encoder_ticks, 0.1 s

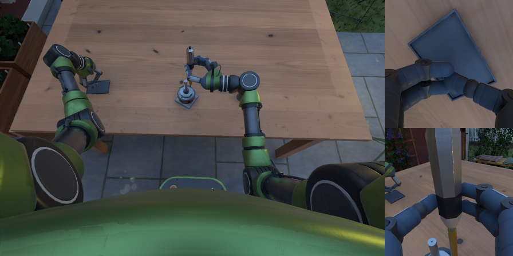R joints -5 4 99 83 -83 17, 589 23 231, 69 72 -11, 72 -69 2, 22, tips 0 -19 144, 12 20 146, -12 20 145. L joints 32 33 59 30 -77 111, 617 512 37, -7 10 -99, 83 -55 -12, 0, tips 0 4 128, 12 -4 130, -12 -4 130. Torso joints 606. Base. Camera 90 4 825, 36 1 -93, 3 -100 0
1992,2093,3178,2989,1105,2245,22,0,-19,144,12,20,146,-12,20,145,2410,2424,2720,2385,1175,3308,0,0,4,128,12,-4,130,-12,-4,130,606,0,0,2048

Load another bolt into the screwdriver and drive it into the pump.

1992,2094,3177,2989,1105,2245,7,0,4,133,12,-1,137,-12,-1,137,2439,2416,2698,2447,1245,3344,0,0,2,127,12,-1,128,-12,-2,129,606,0,0,2048
